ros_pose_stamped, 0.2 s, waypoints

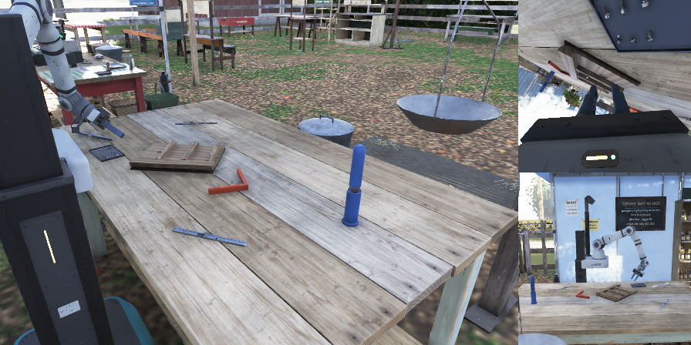R 412 -348 90, -59 -57 -58, 81 -35 -47, 25. Base. Camera -1012 9 578, 73 -53 -44, -59 -81 0
pose: {position: {x: 0.4116, y: -0.3482, z: 0.0903}, orientation: {x: 0.682, y: 0.568, z: -0.459, w: 0.036}}
gripper: {position: 0.0251}
base: {forward: 0.0000, left: 0.0000, turn_left: 0.000}

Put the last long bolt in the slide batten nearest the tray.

pose: {position: {x: 0.4284, y: -0.3401, z: 0.0828}, orientation: {x: 0.657, y: 0.585, z: -0.463, w: 0.109}}
